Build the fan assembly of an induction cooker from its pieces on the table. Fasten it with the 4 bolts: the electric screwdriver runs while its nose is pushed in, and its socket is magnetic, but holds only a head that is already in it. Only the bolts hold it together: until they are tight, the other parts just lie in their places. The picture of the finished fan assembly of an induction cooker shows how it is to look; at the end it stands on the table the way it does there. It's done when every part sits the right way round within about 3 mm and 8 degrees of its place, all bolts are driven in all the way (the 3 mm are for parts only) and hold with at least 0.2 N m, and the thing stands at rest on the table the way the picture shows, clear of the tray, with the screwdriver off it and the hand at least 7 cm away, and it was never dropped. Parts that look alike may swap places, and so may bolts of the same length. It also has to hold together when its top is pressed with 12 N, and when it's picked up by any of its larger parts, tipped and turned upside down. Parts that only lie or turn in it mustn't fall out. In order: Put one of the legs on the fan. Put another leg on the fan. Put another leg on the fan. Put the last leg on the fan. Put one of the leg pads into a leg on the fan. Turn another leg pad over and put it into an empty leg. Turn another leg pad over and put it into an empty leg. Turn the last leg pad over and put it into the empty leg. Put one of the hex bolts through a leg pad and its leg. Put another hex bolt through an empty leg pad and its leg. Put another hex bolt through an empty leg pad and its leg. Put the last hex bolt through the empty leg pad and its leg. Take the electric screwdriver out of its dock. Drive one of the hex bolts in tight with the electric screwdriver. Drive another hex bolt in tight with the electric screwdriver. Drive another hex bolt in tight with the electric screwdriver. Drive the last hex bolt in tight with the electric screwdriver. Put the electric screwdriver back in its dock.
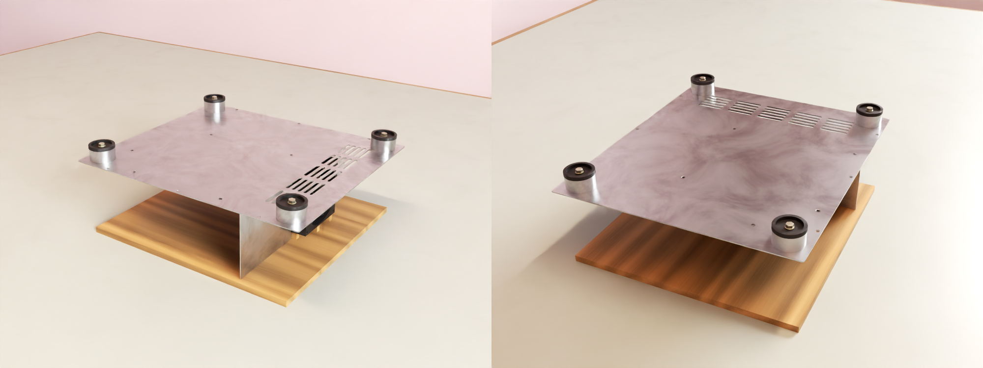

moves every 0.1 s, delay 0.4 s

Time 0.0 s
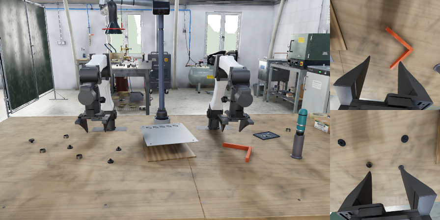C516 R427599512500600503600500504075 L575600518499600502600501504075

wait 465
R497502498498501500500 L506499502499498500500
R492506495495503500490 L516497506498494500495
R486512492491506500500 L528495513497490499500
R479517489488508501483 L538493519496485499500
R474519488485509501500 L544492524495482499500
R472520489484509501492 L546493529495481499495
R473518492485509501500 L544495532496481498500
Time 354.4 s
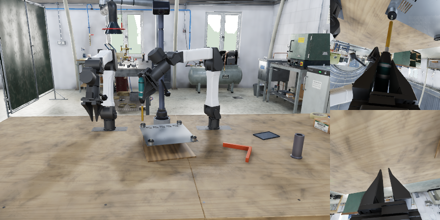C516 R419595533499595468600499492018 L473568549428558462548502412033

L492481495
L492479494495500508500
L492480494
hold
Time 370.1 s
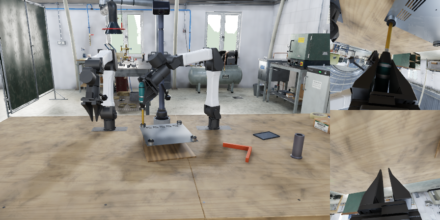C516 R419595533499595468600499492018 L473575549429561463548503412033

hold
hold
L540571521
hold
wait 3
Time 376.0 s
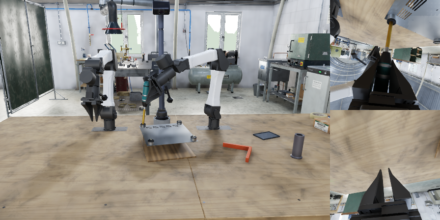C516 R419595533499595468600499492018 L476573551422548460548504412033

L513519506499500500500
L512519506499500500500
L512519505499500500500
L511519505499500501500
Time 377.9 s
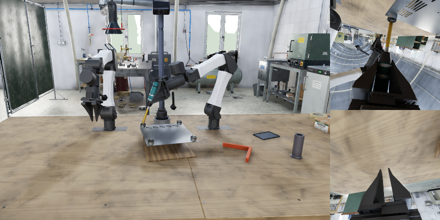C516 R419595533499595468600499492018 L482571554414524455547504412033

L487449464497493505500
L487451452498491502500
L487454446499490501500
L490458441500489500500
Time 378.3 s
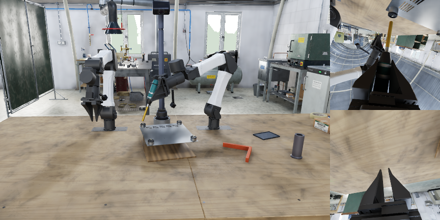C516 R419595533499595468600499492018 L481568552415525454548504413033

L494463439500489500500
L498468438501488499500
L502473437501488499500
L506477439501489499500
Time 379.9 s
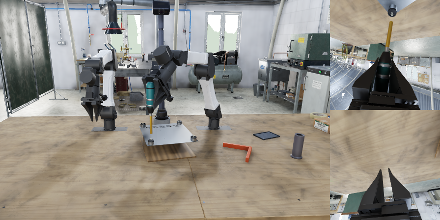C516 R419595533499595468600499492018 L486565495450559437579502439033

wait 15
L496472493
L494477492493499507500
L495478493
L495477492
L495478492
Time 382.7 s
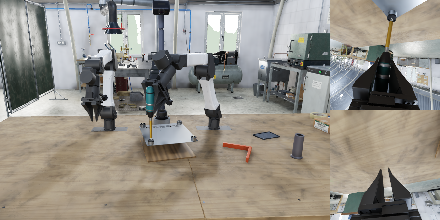C516 R419595533499595468600499492018 L486570495450560438579503439033

L495476493
L496476494493500506500
L497477495494499505500
L497478496
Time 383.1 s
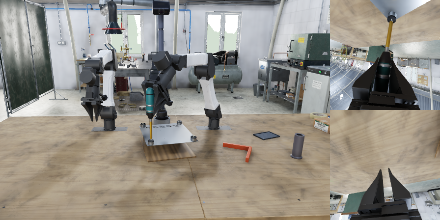C516 R419595533499595468600499492018 L486571495450561438579503439033

hold
hold
hold
hold
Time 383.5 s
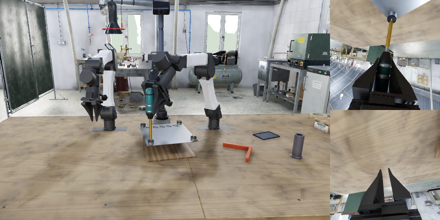C516 R419595533499595468600499492018 L486571495450560438579503439033

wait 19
L498479496
L498484497495500504500
L498491499497500502500
L501502501500500500500
L505515505504500497500
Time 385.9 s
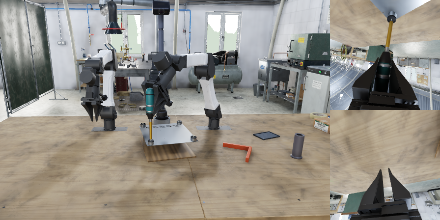C516 R419595533499595468600499492018 L486571495450560437580503439033

L509535513510500492500
L516554520516500488500
L522568526520500484500
L524579533524500481500
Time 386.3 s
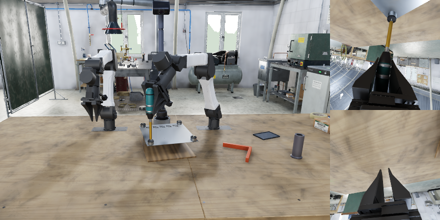C516 R419595533499595468600499492018 L485571495450560437579503439033

L527581537527500480500
L528582539528500480500
hold
L526580539
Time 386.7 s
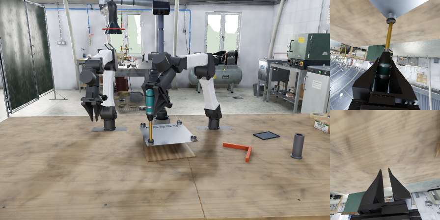C516 R419595533499595468600499492018 L486574494451560437580501440033

L523574535526501481500
L521568532524500483500
L521568531
hold
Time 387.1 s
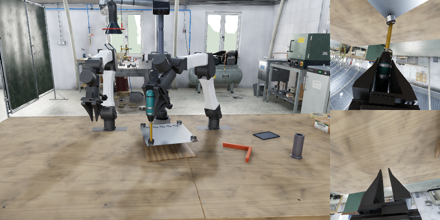C516 R419595533499595468600499492018 L486574494451560436580501440033

L521568531
L521568531524501483500
hold
hold
hold
L522574534526501482500
L525580538528501480500
L526582539529501479500
L527582539
L526582539
hold
hold
L526583539
L527583539
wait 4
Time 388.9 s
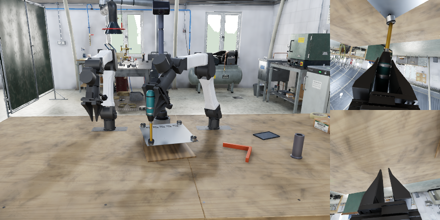C516 R419595533499595468600499492018 L486574494451559436580501440033

L527584539
hold
hold
L525579537527501480500
L522572533525501482500
L522570532524500483500
hold
L522571532
hold
hold
L522571532
L525577535527501481500
L526583539529501479500
L525583540
L527583538
hold
L526584539
hold
hold
hold
hold
hold
L527584539
hold
hold
hold
hold
hold
L527585539
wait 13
L527586539
hold
hold
hold
hold
hold
hold
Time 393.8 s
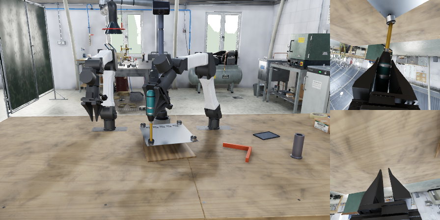C516 R419595533499595468600499492018 L486574494451559436580502440033

hold
hold
hold
hold
hold
L526585538
L524580535527501481500
L521574532525501482500
L520573532525501482500
hold
L520573532
hold
hold
L523577534526501481500
L528586540530501478500
L530591543532500476500
L529591544
L531591543
hold
hold
hold
hold
L531592543
hold
hold
hold
hold
hold
hold
hold
hold
hold
L531593543
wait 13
L531594543
hold
hold
hold
hold
hold
hold
hold
hold
L529589541530501478500
L524579535527501481500
L520573533525501482500
L520573533525501482500
L521573532
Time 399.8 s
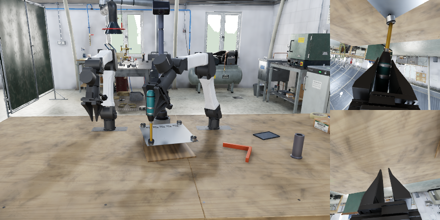C516 R419595533499595468600499492018 L486575494451559436580502440033

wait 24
L525582537528501480500
L531595545533501475500
L533599548535501474500
L534599547
L533599548535501474500
hold
hold
L534599548
hold
hold
hold
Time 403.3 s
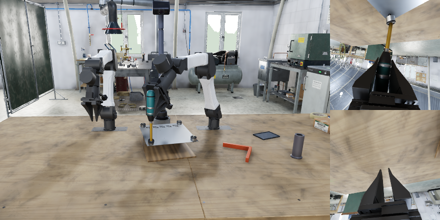C516 R419595533499595468600499492018 L486575494451560437580502440033

hold
hold
hold
L534600548
hold
hold
hold
hold
hold
hold
hold
hold
hold
hold
hold
hold
L535601548
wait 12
L534602549
hold
L535602548
hold
L530592543532501477500
L524578535527501481500
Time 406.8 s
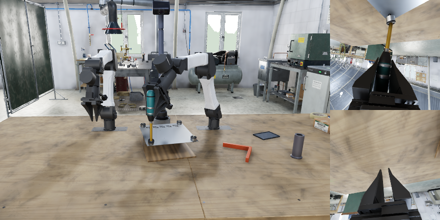C516 R419595533499595468600499492018 L486574494451559436580502440033

L520572532524501482500
L520573532
L522573531
hold
hold
hold
hold
hold
hold
hold
hold
hold
hold
hold
hold
hold
hold
hold
hold
hold
hold
hold
hold
hold
hold
hold
hold
hold
hold
hold
hold
hold
hold
hold
L522574532525501482500
L525580536527501480500
L528589542531501477500
L533596546534501475500
L537604551537501472500
L537606553538501472500
hold
L537606553
hold
hold
hold
hold
hold
hold
hold
hold
L538607553
hold
hold
hold
hold
hold
hold
hold
hold
hold
hold
L538608553
hold
hold
hold
hold
hold
hold
hold
hold
hold
L538609553
hold
hold
hold
hold
hold
hold
hold
hold
hold
hold
hold
L535602549535501474500
L530592544532501476500
L526583538529501479500
L522575532525501482500
L520572532524501482500
hold
L521573532525501482500
L521573531
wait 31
L523577534526501481500
L527587540530501478500
L532598547534501475500
L539607552538501471500
L542613556541500469500
L541614558
hold
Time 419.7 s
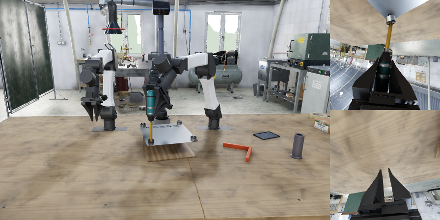C516 R419595533499595468600499492018 L486575494451560436580502440033

hold
L543614558
hold
hold
L543614558541501469500
hold
hold
hold
hold
L542614558
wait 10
L542615558
hold
hold
L543615558
hold
hold
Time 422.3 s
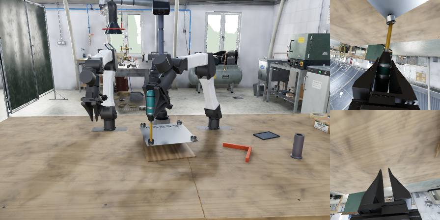C516 R419595533499595468600499492018 L486575494451560437580502440033

hold
hold
hold
hold
hold
hold
L543616558
hold
hold
hold
hold
hold
hold
hold
L542616559
L540612556539501471500
L536602549536500474500
L529591543531501477500
L524580537527501480500
L522573531525501482500
L521573531525501482500
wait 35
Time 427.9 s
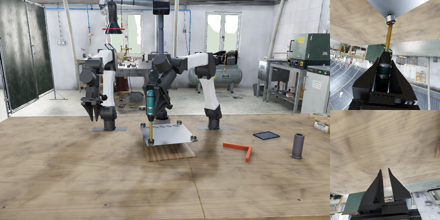C516 R419595533499595468600499492018 L486574494451559436580502440033

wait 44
L520570531524501483500
L519565529522501484500
L516559527521501485500
L514550523518501487500
L511542519516501489500
L508535516513501491500
L505526513511501493500
L504518510508501495500
L501510508506501497500
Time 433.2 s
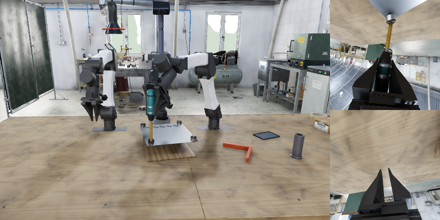C516 R419595533499595468600499492018 L486573494451559436580502440033

L499503506504501499500
L498498504502501500500
L496495502500502501500
L495491500499502503500
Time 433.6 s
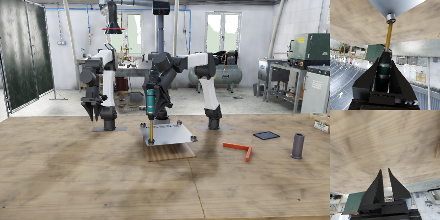C516 R419595533499595468600499492018 L486572494451559436580502440033

L494488500498501503500
L492485500497502504500
L493483498
L492481498496502505500
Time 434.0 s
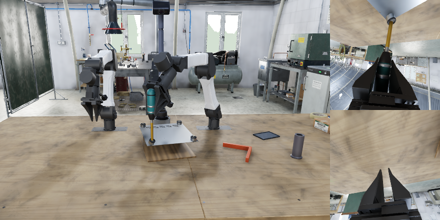C516 R419595533499595468600499492018 L487572494451559436580502440033

L492480498
L492479497495501506500
L492478497
L492478497
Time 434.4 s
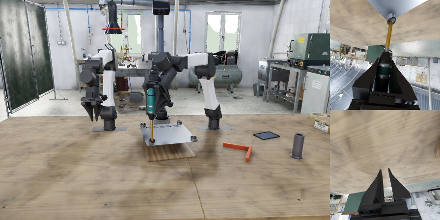C516 R419595533499595468600499492018 L486572495451560437580502440033

hold
hold
hold
hold
hold
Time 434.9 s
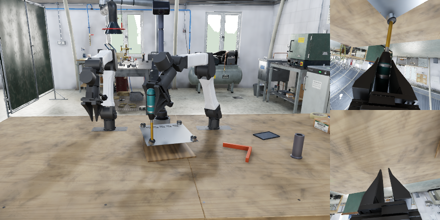C516 R419595533499595468600499492018 L486572495451560437580502440033

hold
hold
hold
hold
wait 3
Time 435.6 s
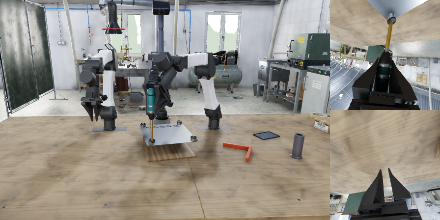C516 R419595533499595468600499492018 L486572495451560437580502440033

hold
hold
hold
hold
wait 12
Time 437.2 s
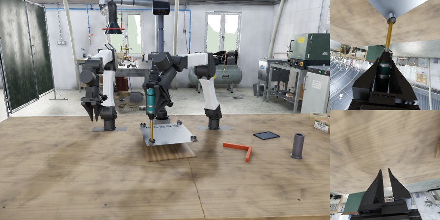C516 R419595533499595468600499492018 L486571495451560437580502440033

hold
hold
hold
hold
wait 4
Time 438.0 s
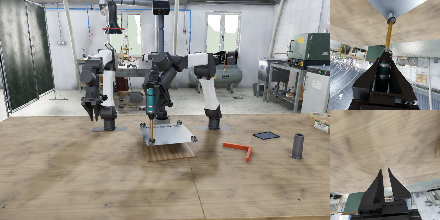C516 R419595533499595468600499492018 L486571495451560437580502440033

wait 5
L492474495493501507500
L493470494492500507500
L492469495
L492469495
hold
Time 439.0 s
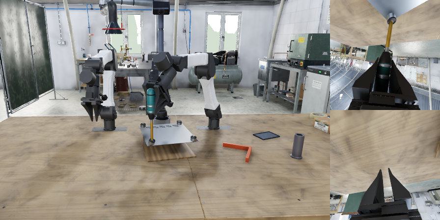C516 R419595533499595468600499492018 L487571494451560437580502440033

L491468495
hold
L491470496
hold
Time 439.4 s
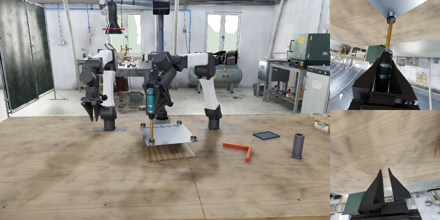C516 R419595533499595468600499492018 L486571495451560437580502440033

L492470495492500508500
L492470495
L492470496
L493470496
